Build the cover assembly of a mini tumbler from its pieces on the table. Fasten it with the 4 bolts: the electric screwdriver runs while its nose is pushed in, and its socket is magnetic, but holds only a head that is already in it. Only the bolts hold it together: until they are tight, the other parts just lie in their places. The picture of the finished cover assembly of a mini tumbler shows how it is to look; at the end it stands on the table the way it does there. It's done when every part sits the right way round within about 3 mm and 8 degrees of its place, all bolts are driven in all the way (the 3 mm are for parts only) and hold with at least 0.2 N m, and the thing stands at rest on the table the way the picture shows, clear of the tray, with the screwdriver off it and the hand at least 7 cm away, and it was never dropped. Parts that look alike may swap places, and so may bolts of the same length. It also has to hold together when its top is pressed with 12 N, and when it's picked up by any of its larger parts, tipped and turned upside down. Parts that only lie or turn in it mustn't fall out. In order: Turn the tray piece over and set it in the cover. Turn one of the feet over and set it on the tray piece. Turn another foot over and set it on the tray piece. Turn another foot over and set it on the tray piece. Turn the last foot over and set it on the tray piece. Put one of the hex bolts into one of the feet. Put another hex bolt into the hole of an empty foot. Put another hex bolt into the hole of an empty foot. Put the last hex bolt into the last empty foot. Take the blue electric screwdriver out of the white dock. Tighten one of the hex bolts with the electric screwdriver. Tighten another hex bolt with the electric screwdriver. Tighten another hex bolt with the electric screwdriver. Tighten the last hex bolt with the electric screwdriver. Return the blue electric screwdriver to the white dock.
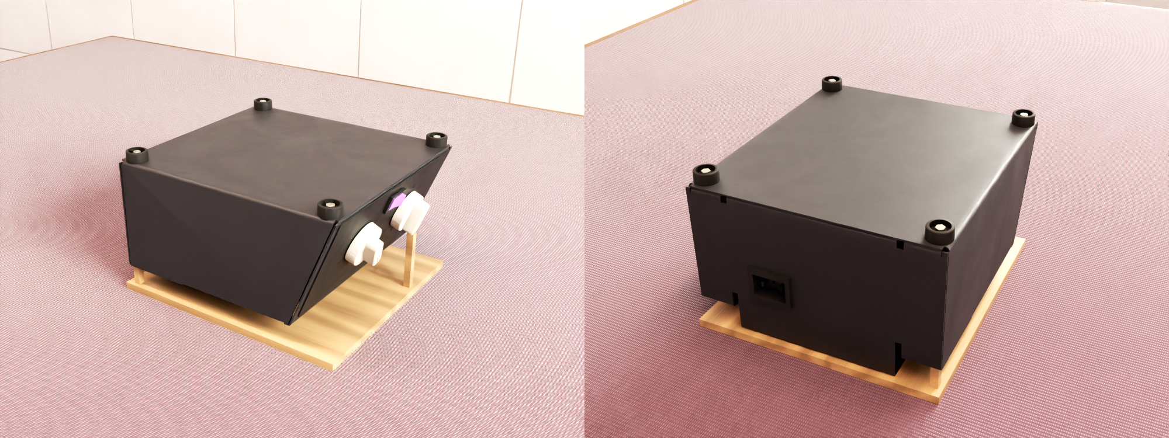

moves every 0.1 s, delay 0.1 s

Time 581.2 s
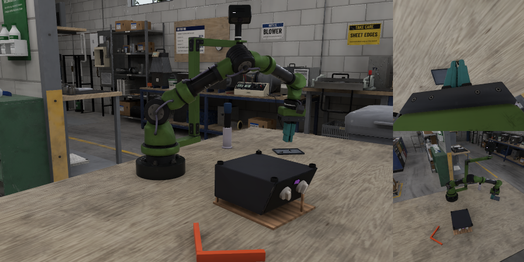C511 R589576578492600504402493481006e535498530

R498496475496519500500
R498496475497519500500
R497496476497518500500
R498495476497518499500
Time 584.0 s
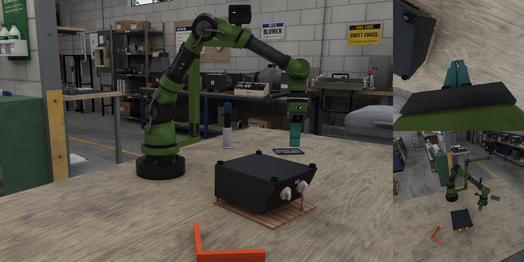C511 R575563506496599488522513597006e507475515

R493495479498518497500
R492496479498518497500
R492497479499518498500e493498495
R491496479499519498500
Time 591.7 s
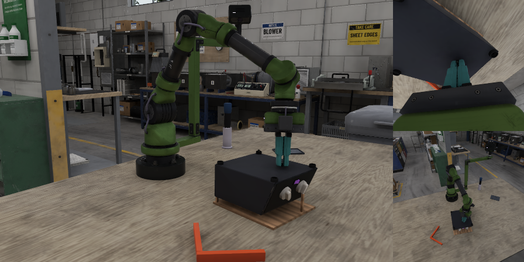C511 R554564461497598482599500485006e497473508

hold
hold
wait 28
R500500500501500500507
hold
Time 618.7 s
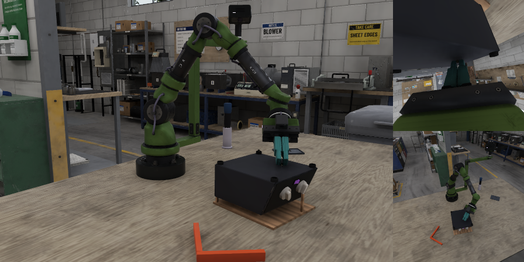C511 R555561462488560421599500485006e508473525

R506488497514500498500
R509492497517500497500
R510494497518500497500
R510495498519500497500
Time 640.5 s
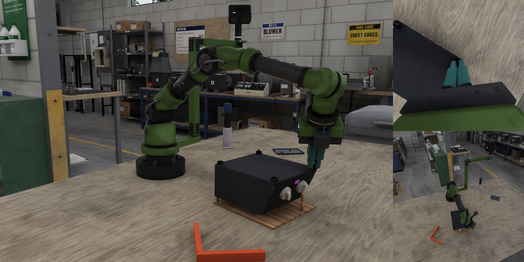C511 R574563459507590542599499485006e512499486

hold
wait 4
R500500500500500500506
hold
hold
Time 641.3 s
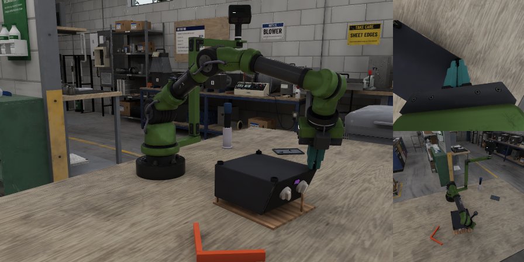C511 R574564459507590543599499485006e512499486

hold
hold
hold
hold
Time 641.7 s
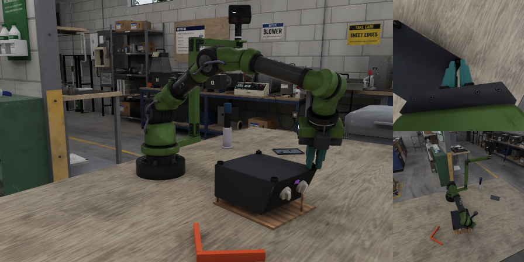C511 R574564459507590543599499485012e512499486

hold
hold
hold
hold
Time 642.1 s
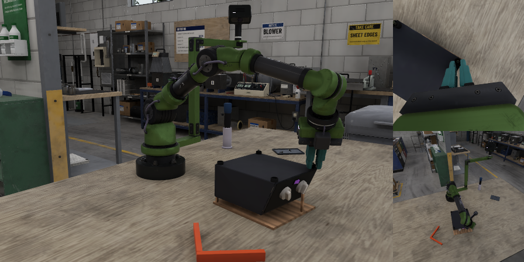C511 R574564459507590543599499485012e512499486

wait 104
R500499500
R500491501
R501482502
R505477513499498502500
R510478527497496504500
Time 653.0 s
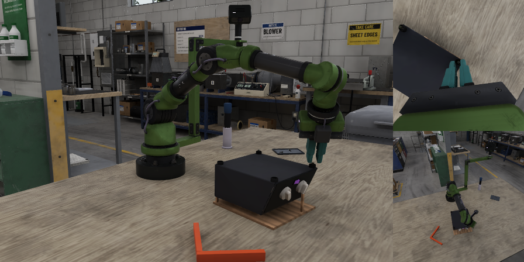C511 R574559460507590542599499486012e512498486

R513480538496495505500
R514483543496495505500
R515484545496495505500
R514485546496495504500
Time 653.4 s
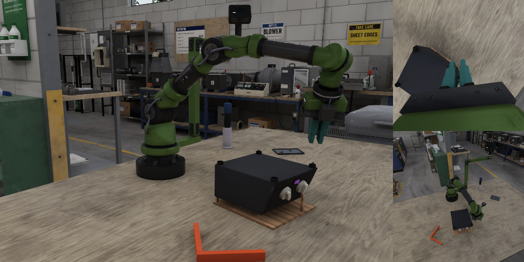C511 R580550477497593537600506493012e515492496

R513487547496495504500
R513488547495495503500
R513490547495494503500
R513492547495494502500
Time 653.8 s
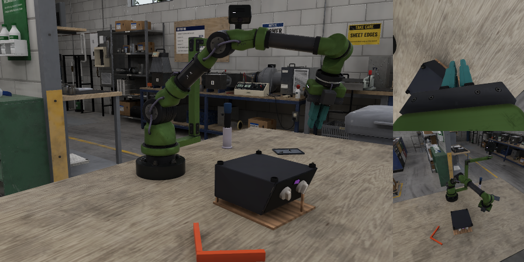C511 R585545497490595530599511500012e519487507

R513496548495495502500
R512499548495495501500
R511501548495495500500
R511503549495496500500
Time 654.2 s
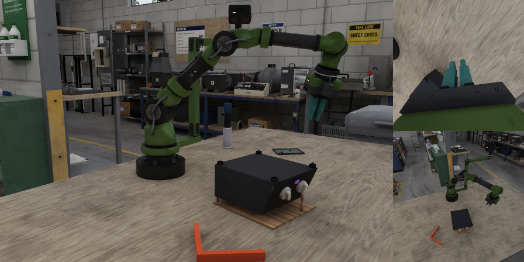C511 R591543518485597521599514507012e522486517

R511506549495496500500
R510510547495495499500
R509513547496496498500
R508515546496496498500
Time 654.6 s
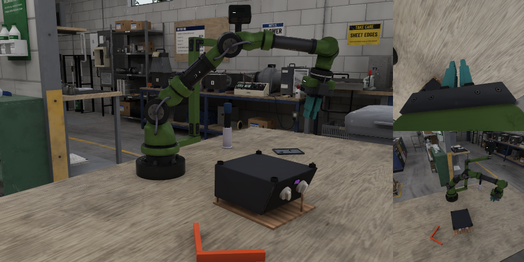C511 R595546539485598512598514512012e526486528

R507517546496496498500
R507518546497496497500
R506521546497496497500
R505522545497496497500
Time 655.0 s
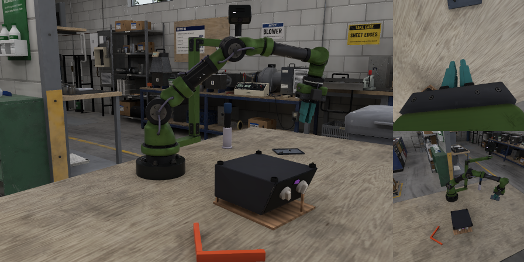C511 R598554559487599506598511517012e529489538

R504524545498497496500
R504524544499497496500e507513519
R503525544499497496500
R502526544499497496500
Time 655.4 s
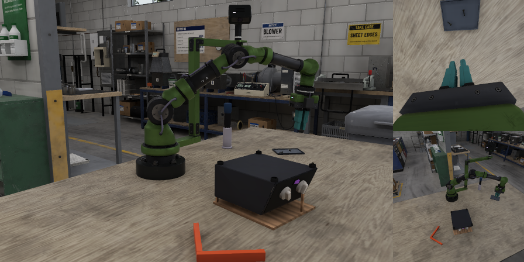C511 R600564578492600502597507522012e532495548

R501527544499497496500
R501527543499497496500
R501528539499497496500e508524517
R501528532500497497500
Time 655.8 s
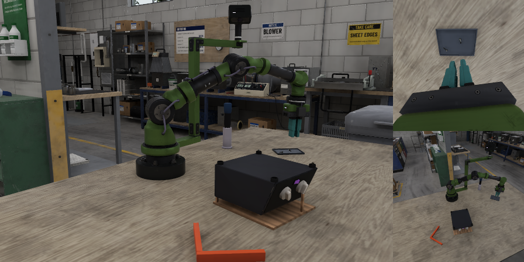C511 R600576597497600500596502526012e535503558

R501523519e507519505
R501518508
R501510501
R500504500
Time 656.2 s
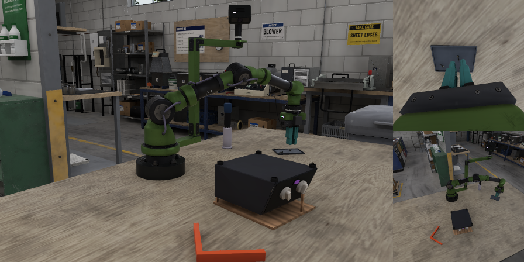C511 R601586604499600500596501528012e538511561

R500500500500500499500
hold
R500500500
hold
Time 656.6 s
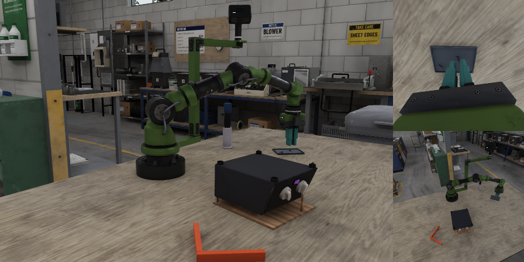C511 R601586604500600500596500528012e538511561

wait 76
R500505500
R501515499500501501500
R501520499
R501514500
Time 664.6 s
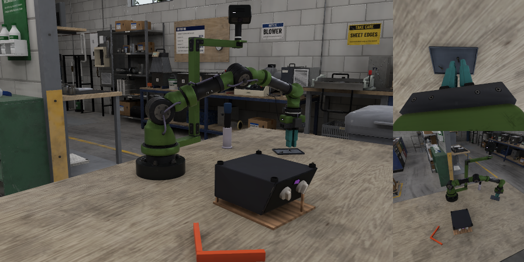C511 R601589604499600500596501528012e538513562

R500505500
hold
hold
hold
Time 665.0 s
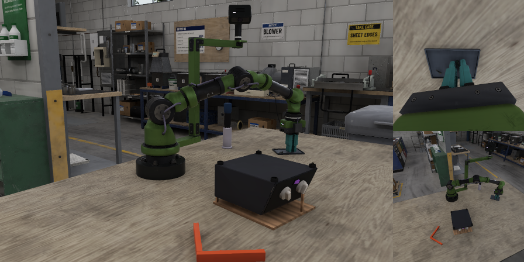C511 R601593604499600500596501527012e539515562

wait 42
R500500500500500500497
hold
hold
R500500500500500500497
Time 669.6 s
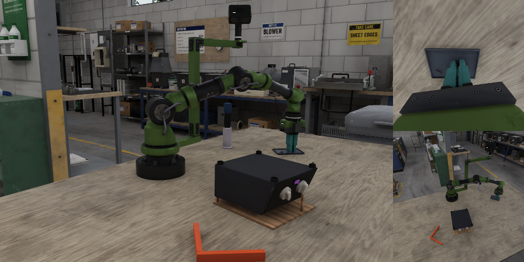C511 R601592604499600500596501527008e539515562

hold
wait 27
R500497500
R500490500
R499480499e498490495
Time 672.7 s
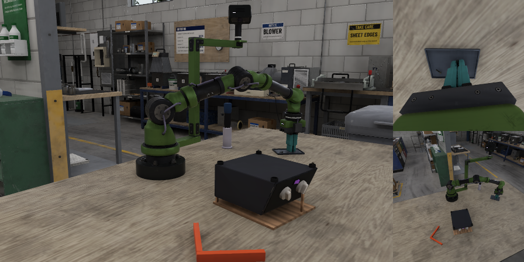C511 R601592604499600500596501527006e539514562

R497470495500502500500
R493466487500504500500
R488466475500507500500
R484469467500510500500
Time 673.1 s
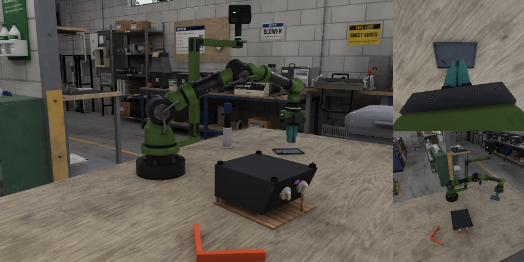C511 R599581601500600500597500525006e537507558

R482470462500512500500
R481472461500512501500
R481473460500512501500
R480476459499511501500
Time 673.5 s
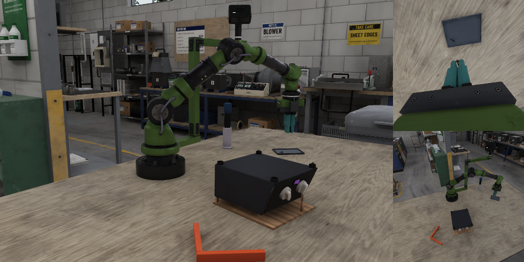C511 R592567586500600500600500509006e528489546

R479479458499511501500
R479482458500511501500e472477478
R479486457500510500500
R478490456500510500500
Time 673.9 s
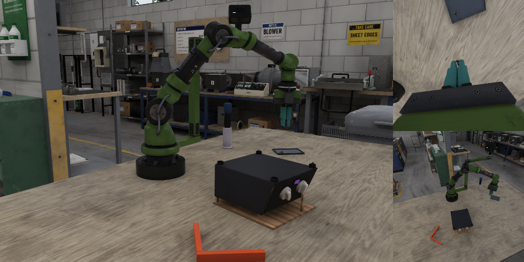C511 R583558568500600500600500492006e516477537

R478493455500510501500
R478496454500509501500
R477499454499508501500
R476500453499509500500
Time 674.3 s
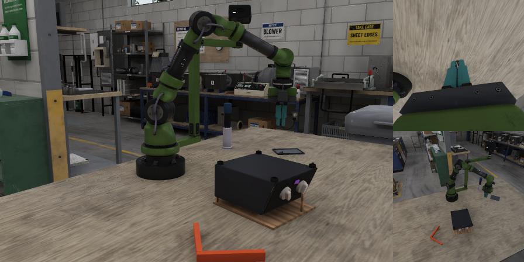C511 R574555549500600501598500478006e503470531

R477500453500509500500
R478500453500509501500
R478500453500509501500
R477500452500509500500
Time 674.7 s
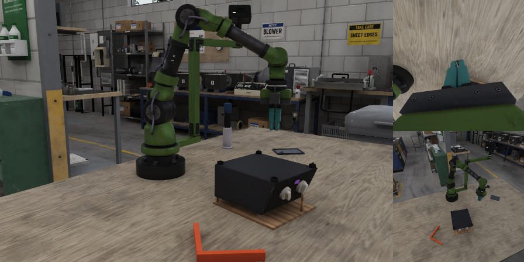C511 R564555528500600500594500465006e493466529

R477500453499508500500
R477500454499508500500
R477500453500509501500
R477500453500509501500
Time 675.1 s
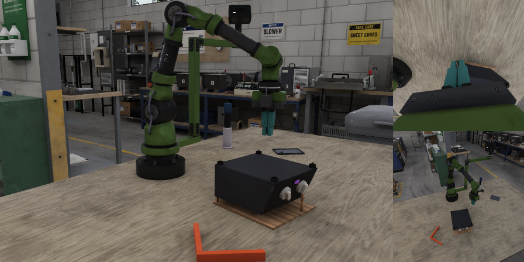C511 R554555508500600500589500454006e486464528

R477500453500509500500
R477500453499509500500
R477500453499508500500
R477500454500508500500
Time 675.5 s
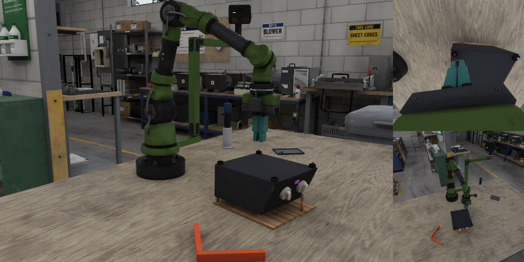C511 R544555487500600500581500442006e484464525

R478500455500509500500
R481504461499508500500
R486510471499505500500
R492514483500503500500
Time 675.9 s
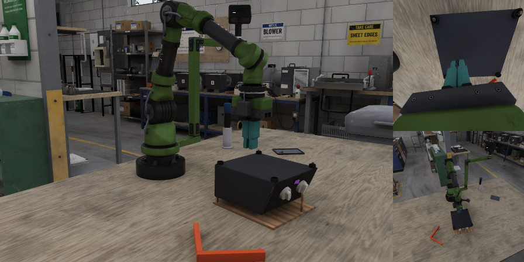C511 R535555469500600500574500432006e485465519

R497514493
R500510499
R500505501
hold
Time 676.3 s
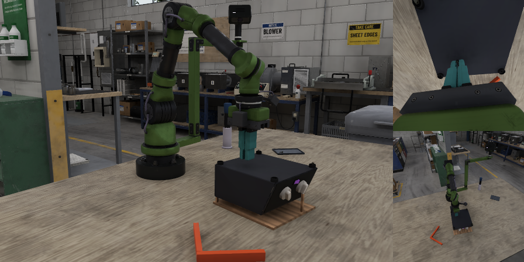C511 R532561464500600500572500430006e487467515

hold
hold
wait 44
R500503500
R501509499
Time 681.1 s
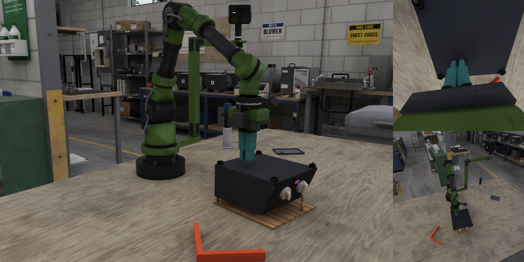C511 R532561464500600500572500430006e487467516

R500512499
R500509500
hold
hold
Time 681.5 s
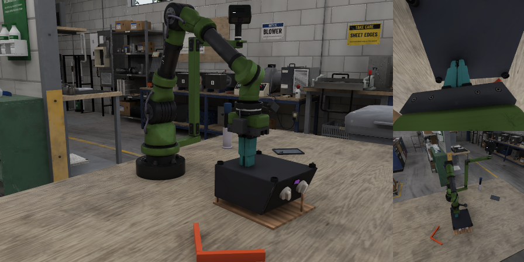C511 R533565464500600500572500430006e488467514

hold
hold
hold
hold
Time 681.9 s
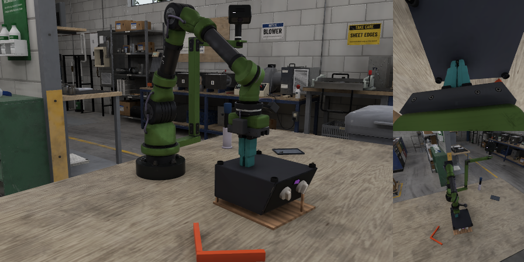C511 R533565464500600500572500430006e488467514

hold
hold
hold
hold
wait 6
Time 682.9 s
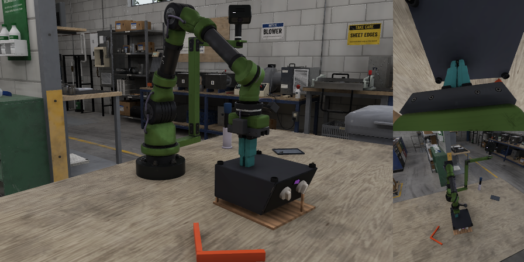C511 R533565464500600500572500430006e488467514

hold
hold
hold
hold
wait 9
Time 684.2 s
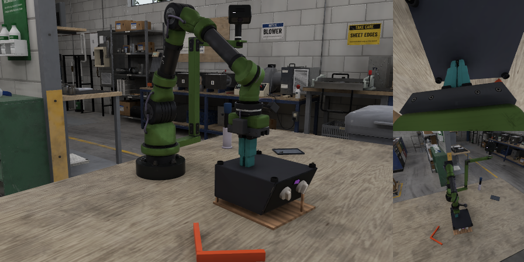C511 R533565464500600500572500430006e488467514

hold
hold
R500500500500500500507
hold
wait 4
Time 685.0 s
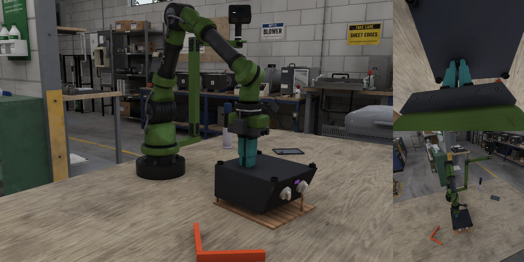C511 R533565464500600500572500430013e488467514

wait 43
R500498500499500501500
R500496500498500502500
R500495500494500505500
R500497499491500509500
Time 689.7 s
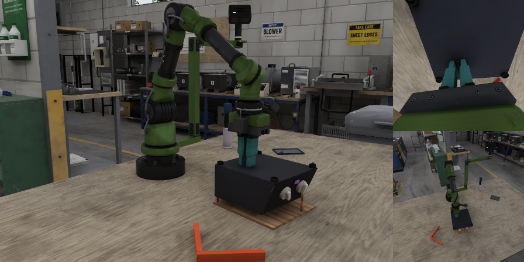C511 R533564464499600499572500430013e488467515

R500498500490500510500
R500497500489500511500
R500497500489500511500
R500498500489500511500
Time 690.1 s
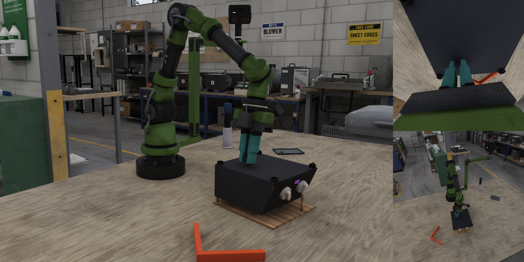C511 R533563464485598484572500430013e491467518

R499499500489500511500
R500499500489500511500
R501498500489500511500
R501498500489499511500
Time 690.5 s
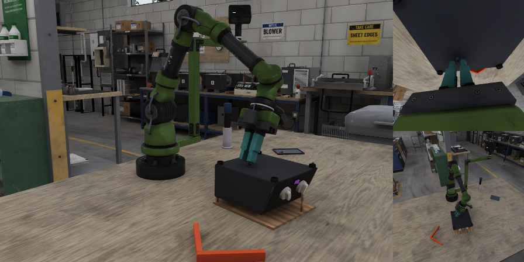C511 R532562464469590469572500430013e496468519

R500498501488499510500
R500499501488500510500
R501499500489500511500
R501499500490500511500
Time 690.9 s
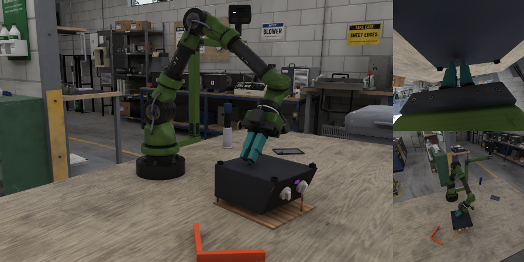C511 R533561464456577454572499431013e503471521

R500499501490500510500
R500499501491500508500
R501500500494500505500
hold
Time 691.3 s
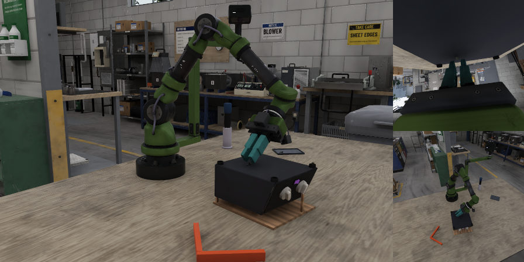C511 R533561465446563444572500431013e510475523

R500500500499500501500
hold
R500501501
hold
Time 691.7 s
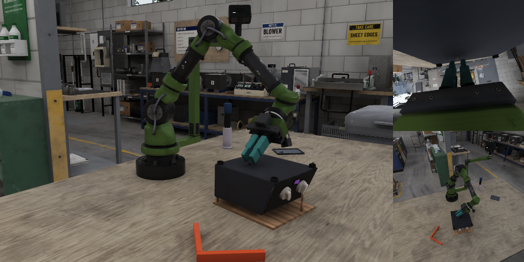C511 R533561464445560442572500431013e512476523

hold
hold
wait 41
R500502500
R500504500500500501500
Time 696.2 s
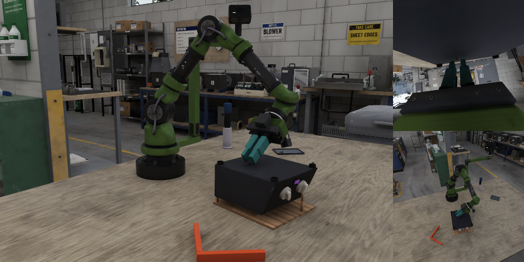C511 R533561465445560442572500431013e512476523

hold
R500501500
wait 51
R500501500
hold
